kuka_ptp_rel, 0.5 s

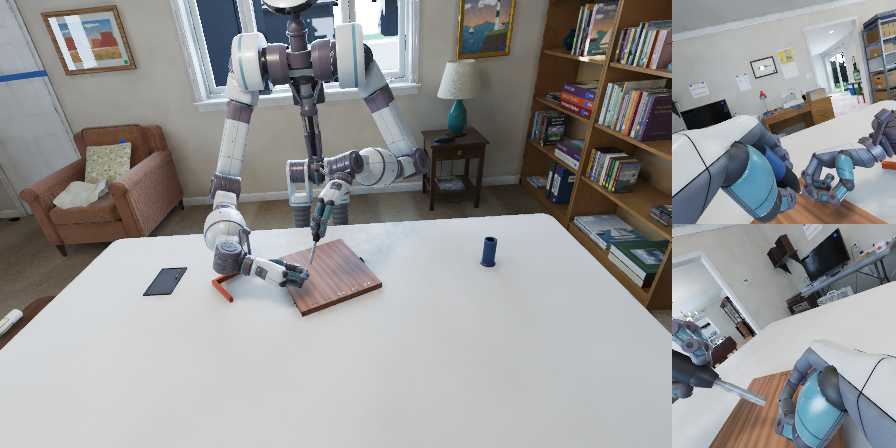R joints 26 19 -24 77 93 -63 -9, 603 9 56, -45 78 -43, 87 50 0, 0, tips 24 50 133, 28 65 136, 9 55 84. L joints 7 27 -26 129 2 -54 44, 545 63 180, 36 -33 -87, -92 3 -39, 20, tips 22 -37 153, 34 -80 155, 9 -75 154. Torso joints 563. Base. Camera 1546 199 760, -87 -7 -49, -4 100 -9

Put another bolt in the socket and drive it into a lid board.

R: PTP_REL {A1 -1.31, A2 0.37, A3 -0.64, A4 2.83, A5 -1.36, A6 1.03, A7 4.96}
L: GRIP(5.3)
